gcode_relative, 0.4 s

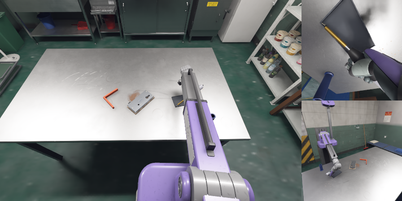R 622 -154 53, -83 -51 -23, 29 -4 -96, 0, tips 36 66 101, 19 31 74, 5 29 74, -8 26 69, -20 27 69. Base. Head 1 55. Camera 29 172 894, 57 1 -82, 2 -100 0

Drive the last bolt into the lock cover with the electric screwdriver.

G91 G1 X5.1 Y1.4 Z-6.7 A0.4 B0.3 C1.8 S0.0
